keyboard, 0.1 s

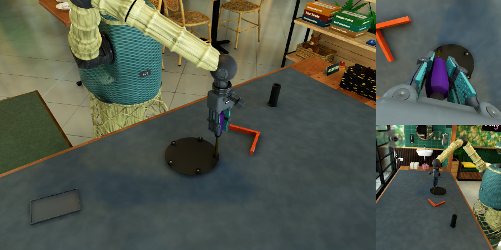R 129 677 869, 2 100 -1, -77 1 -63, 28. Camera 830, 2 61 79, 100 -3 0

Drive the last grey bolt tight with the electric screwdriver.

> a4 f1 w7 k3 l2 x27
